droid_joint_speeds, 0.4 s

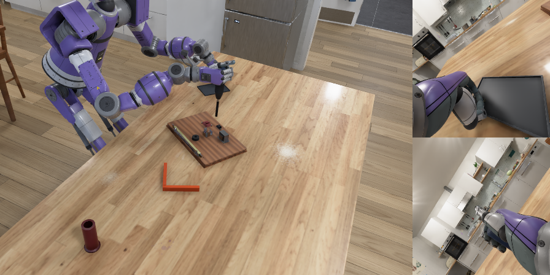R joints 74 21 -45 99 -15 -35 145, 670 23 1077, 53 85 8, 85 -53 5, 0, tips 66 95 80, 22 37 77, 5 35 75, -11 33 73. L joints 25 34 13 107 33 -66 4, 484 385 760, 7 0 -100, -99 -9 -7, 0, tips 18 -40 105, 19 -53 107, 6 -43 70, -10 -40 62. Torso joints 383. Base. Camera 1054 -1205 1717, -28 74 -62, 91 41 8

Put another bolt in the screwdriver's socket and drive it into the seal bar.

[0.00, 0.00, 0.00, 0.00, 0.00, 0.00, 0.00, 1.00, 0.000, 0.000, 0.000, 0.000, 0.000, 0.000, 0.000, 0.000, 0.000, 0.000, 0.000, 0.000, -0.02, 0.06, -0.04, 0.00, 0.02, 0.04, 0.06, 1.00, 0.000, 0.000, 0.000, 0.000, 0.000, 0.000, 0.000, 0.000, -0.009, 0.000, 0.000, -0.006, 0.001, 0.000, 0.000, 0.000]
